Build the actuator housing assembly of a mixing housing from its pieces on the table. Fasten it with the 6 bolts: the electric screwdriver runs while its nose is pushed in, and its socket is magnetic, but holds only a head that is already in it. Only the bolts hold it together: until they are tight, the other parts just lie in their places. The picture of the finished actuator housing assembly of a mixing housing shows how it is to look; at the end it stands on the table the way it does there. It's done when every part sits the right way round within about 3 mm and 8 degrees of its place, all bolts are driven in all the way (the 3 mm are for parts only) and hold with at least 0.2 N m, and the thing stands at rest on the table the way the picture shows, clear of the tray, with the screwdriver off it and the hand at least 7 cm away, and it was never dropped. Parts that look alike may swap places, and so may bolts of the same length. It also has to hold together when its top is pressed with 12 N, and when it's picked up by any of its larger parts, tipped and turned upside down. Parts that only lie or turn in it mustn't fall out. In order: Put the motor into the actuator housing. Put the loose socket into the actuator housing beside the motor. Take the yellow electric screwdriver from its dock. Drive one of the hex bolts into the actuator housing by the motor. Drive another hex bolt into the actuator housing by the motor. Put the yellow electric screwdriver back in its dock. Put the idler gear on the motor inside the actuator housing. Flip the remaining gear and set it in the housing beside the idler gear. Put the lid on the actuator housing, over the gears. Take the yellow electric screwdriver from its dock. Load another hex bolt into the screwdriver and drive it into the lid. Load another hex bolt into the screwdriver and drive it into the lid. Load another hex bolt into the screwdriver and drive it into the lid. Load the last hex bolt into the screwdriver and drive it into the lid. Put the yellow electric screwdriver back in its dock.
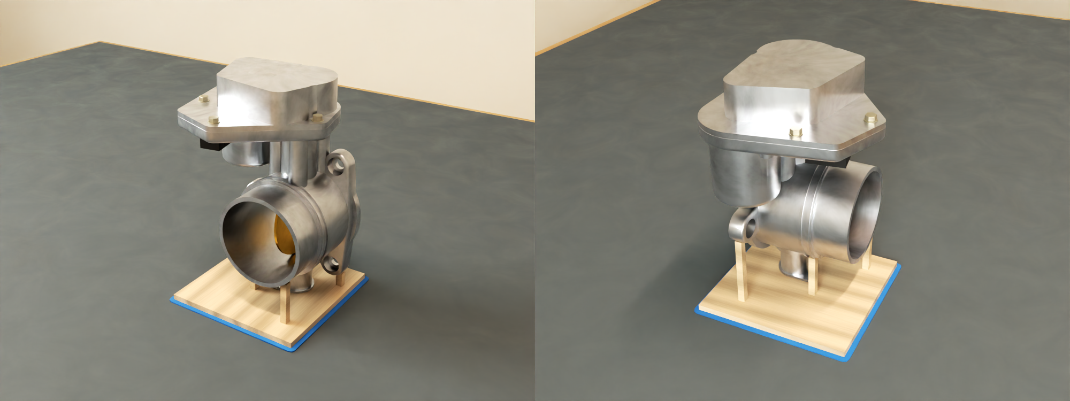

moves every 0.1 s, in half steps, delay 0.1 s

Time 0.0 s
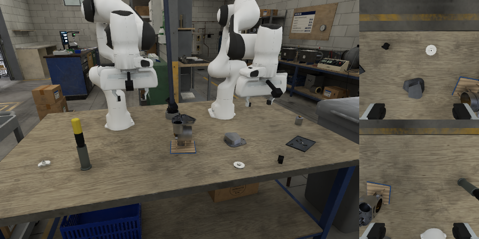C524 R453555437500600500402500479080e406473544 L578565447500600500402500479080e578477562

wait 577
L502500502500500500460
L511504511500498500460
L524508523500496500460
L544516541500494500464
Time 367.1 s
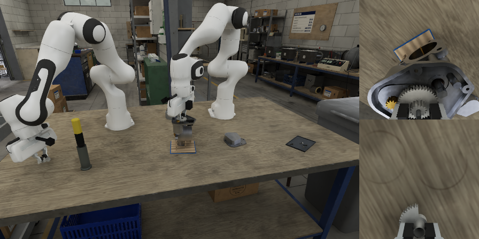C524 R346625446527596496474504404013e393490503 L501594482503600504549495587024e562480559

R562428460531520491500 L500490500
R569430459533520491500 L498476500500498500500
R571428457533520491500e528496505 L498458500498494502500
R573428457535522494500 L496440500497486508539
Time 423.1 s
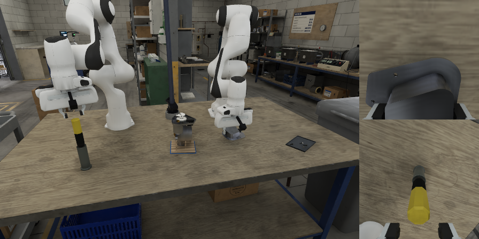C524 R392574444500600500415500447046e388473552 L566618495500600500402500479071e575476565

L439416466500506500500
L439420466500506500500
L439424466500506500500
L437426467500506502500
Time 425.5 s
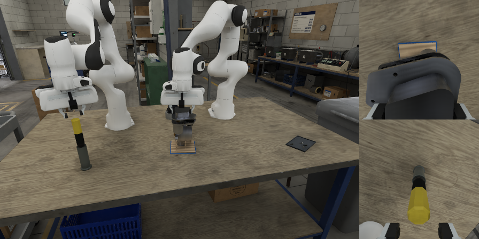C524 R392574444500600500415500447046e388473552 L501587483500600499400500504071e563477565

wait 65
R500502500 L500500500
R500506498 L498504502
R500514498 L498508502
R500524498 L500514502
R500534498 L502514500
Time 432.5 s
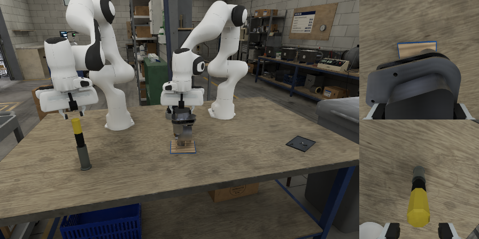C524 R392576444500600500415500447046e388473551 L501588483500600499400500504071e563478565

R500540500 L502514500
R500540500 L500510500
R500538500 L500508502
R500534500 L500508502
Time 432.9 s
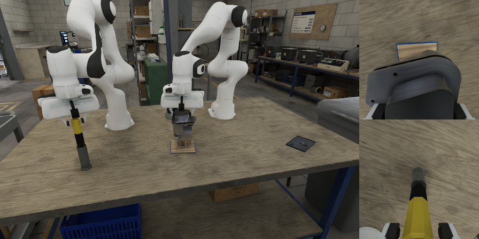C524 R392585443500600501415500447046e392473545 L501591483500600499400500504071e563478563

R500524498
R500514498 L500502502
hold
hold
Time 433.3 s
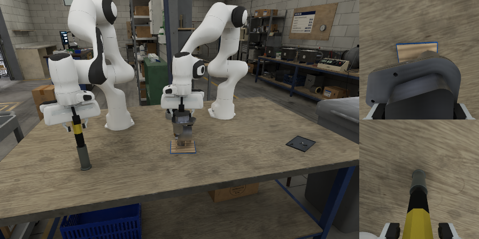C524 R392589443500600500415500447046e393473542 L501592483500600499400500504071e563479563

R500504502500500500460
R500504502500500500460
R500504502500500500460
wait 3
R500504500500500500467
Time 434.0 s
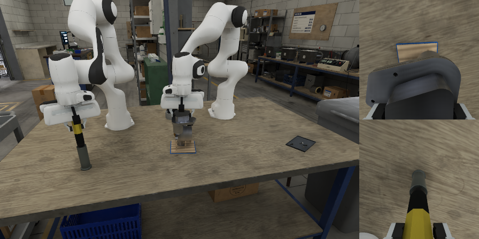C524 R392589443500600500415500447032e393473542 L501592483500600499400500504071e563479563

hold
hold
hold
R498504500
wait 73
L500502502502500500514
hold
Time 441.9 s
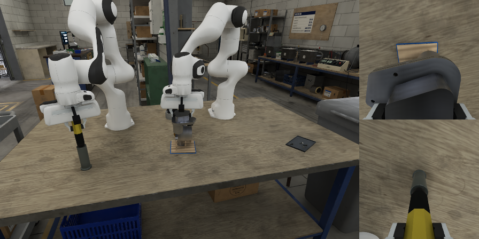C524 R392589443501600500416501446030e393473542 L501592483500600500400500504071e563479562

hold
hold
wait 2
L500496500
L500490500
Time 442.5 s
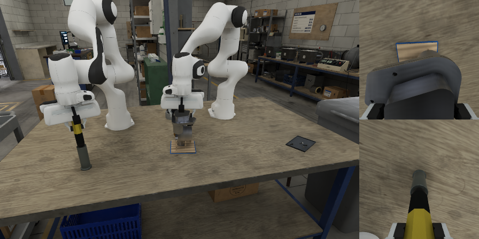C524 R392589443501600500416501446030e393473542 L501592483500600500400500504080e563479562

L504480500500502500500
L510468499500504500500
L526460501500508500460
L550460503500514500460
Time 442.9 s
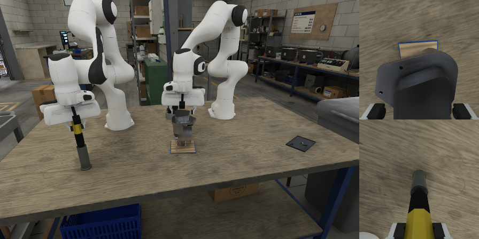C524 R392589443501600500416501446030e393473542 L504586483500600500400500507080e564477567

L574464506500522500460
L590472507500528500460
L598476508500530500460
L602482507500530498465
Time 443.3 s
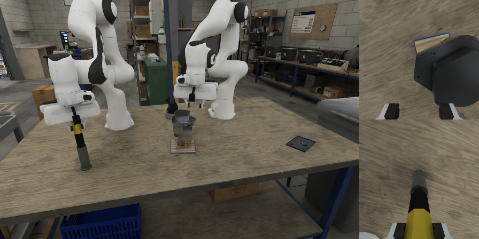C524 R392589443501600500416501446030e393473542 L519580484499600499403500524040e567474576

L604484505500530498500
L604490505500530498500
L604492505500530500500
L606496505502530500500
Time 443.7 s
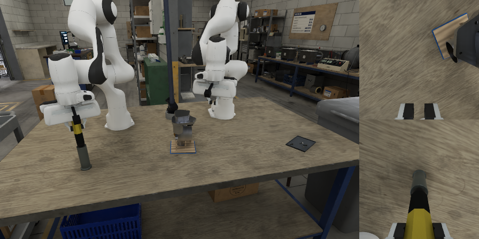C524 R392589443501600500416501446030e393473542 L544577485499600499413500549012e572472588

L606500503500530498500
L604508503500530498500
L604514503500530498500
L604516501500530498500
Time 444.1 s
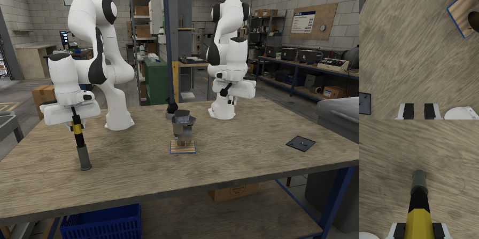C524 R392589443501600500416501446030e393473542 L566578486499600500426500568012e575472591

L602520503500530498500
L598526504500530500500
L598530506500530500500
L598532506498528498500
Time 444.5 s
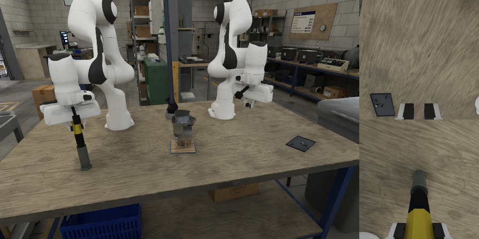C524 R392589443501600500416501446030e393473542 L585582487499600500442499581012e577472590

L596534506498528498500
L596538506500528498500
L596544506500528498500
L594550504500526500500
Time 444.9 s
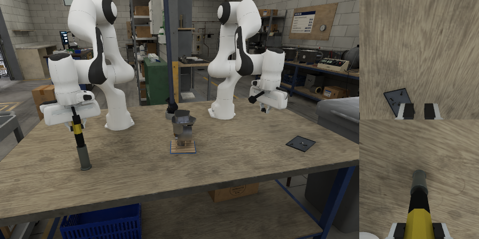C524 R392589443501600500416501446030e393473542 L606590488500600500461500592012e581472583

L592552502500526500500
L592554502498526498500
L588556501498526498500
L588558503500526498500
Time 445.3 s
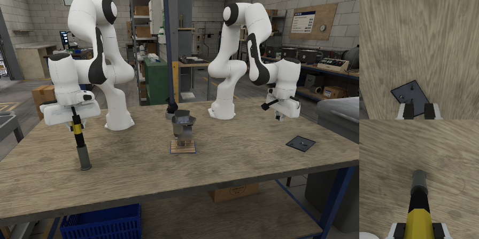C524 R392589443501600500416501446030e393473542 L628603488499600500484500599012e587476567

L586560503500524498500
L586564503498524498500
L584566503498524500500
L582568502500522500500
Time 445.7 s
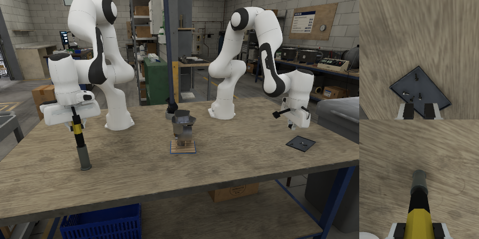C524 R392589443501600500416501446030e393473542 L646616489499600500503500600012e595484553

L570566503500518498500
L550562503498514498500
L530550503498510498500
L512534501
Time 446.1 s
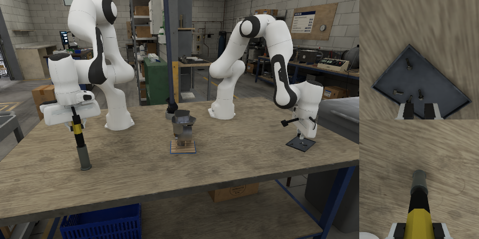C524 R392589443501600500416501446030e393473542 L657628490500600500514500599012e603491546

L502518498e501512486
hold
hold
hold
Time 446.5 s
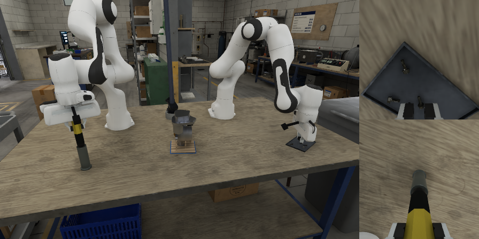C524 R392589443500600500416501446030e393473542 L658631490500600500515500599012e605494543

L498500500
hold
hold
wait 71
L500506502500502500500
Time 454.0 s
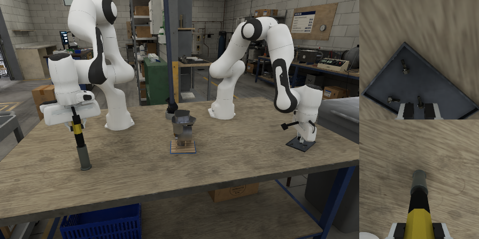C524 R392589443501600500416501446030e393473542 L658631490500600500515500599012e605494543

L500514502500506500500
L500520502500506500500
L500518500500504500500
L500514500
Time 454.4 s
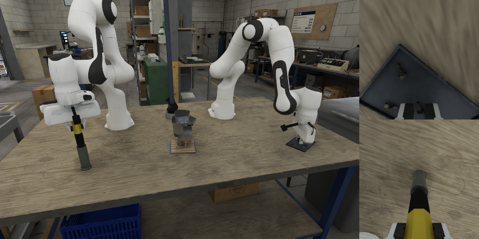C524 R392589443501600500416501446030e393473542 L658634490500600500518500598012e606495542

L500506500
L500502500
L500502500
hold
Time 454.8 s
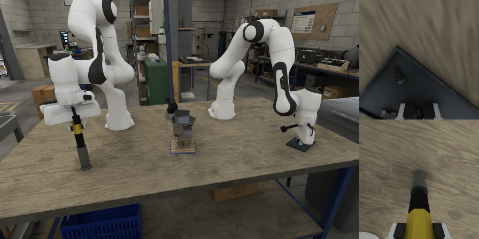C524 R392589443501600500416501446030e393473542 L658636490500600500518500598012e607496541

hold
L500500500500502500495
hold
hold
L500500502500500500497
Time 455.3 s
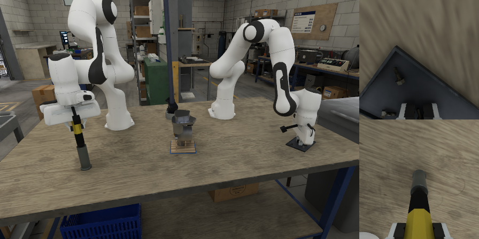C524 R392589443501600500416501446030e393473542 L658636490500600500519500598005e607497541

hold
hold
hold
hold
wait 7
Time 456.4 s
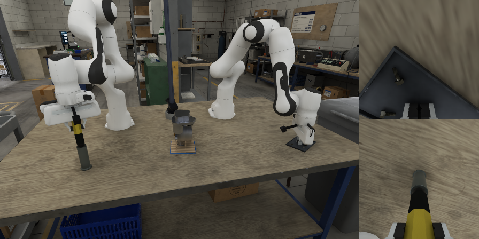C524 R392589443501600500416501446030e393473542 L658636491500600500519500598003e607497541

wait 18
R498498500 L500496500
R498492500 L500490500
R496472500 L492480497500494502500
R496446500 L483470494503486506500
R498420498e465500551 L461466490507474511500
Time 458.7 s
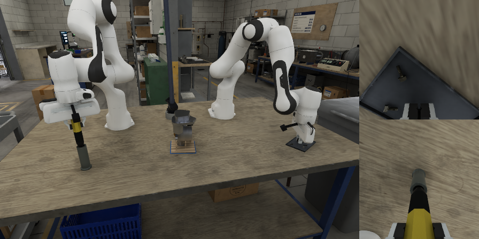C524 R391585444500600500415500447030e392473544 L657633490499600500516500599003e606495542

R502404498 L439468488510460517500
R510398499 L423472486514450522500
R520404502500498500500 L417472485518446522500
R543422509500492500500 L413474483522444522500
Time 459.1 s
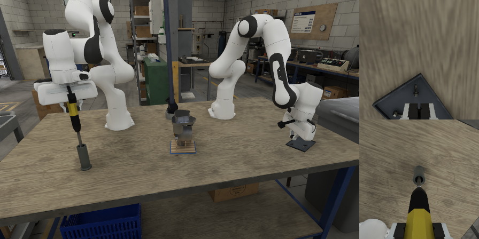C524 R393564444500600500416500446030e385474557 L642626487484598507480490597003e599490545

R569446513502488500500 L411474483526444523500
R591464517502486500500 L411474483528444521500
R601470516500484500500 L411470483530446519500
R603472517500482500500 L411470483532448519500
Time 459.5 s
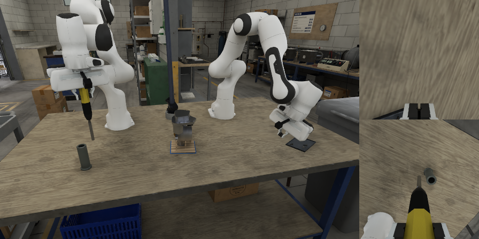C524 R408555446500600500420500440030e384474560 L625621484468593514448470580003e595488546

R605476519500482498500 L410472481534448518500
R604478521500484498500 L410474481537450516500
R604476521500484500500e505498486 L411474483539452516500
R604476521500482500500 L413472483541452514500
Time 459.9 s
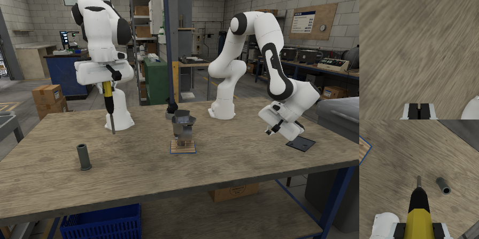C524 R433550451500600500430500429030e386473559 L604614480448583522427444539003e591488545

R606476521500482498500 L413470483545454515500e481506486
R606476523500484498500 L413470483547456513500
R606478521500484500500 L413470485549458511500
R607478519500482500500 L413472483549462511500
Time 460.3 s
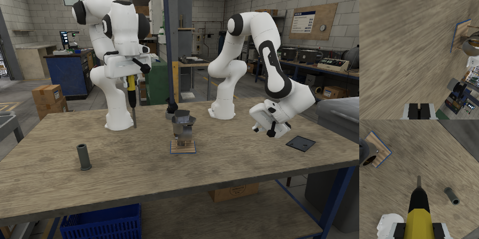C524 R453546455500600500438500422030e389473556 L588608477435571528426433498003e588488543

R605478519500482500500 L414474481551464511500
R603476519500484498500 L415474481553466510500
R603478519500484498500 L415474481555468510500
R605478519500484500500 L415474483557470508500
